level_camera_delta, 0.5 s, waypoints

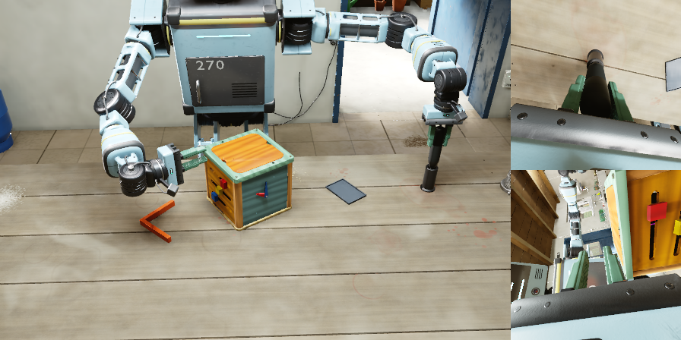R -168 807 1241, 84 -1 54, 1 100 1, 24. L 550 867 1385, 0 100 -1, -100 0 -2, 34. Base. Camera 1049, -1 57 82, 100 2 0

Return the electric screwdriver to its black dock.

R500500500 L500509501500500500490 B500500500
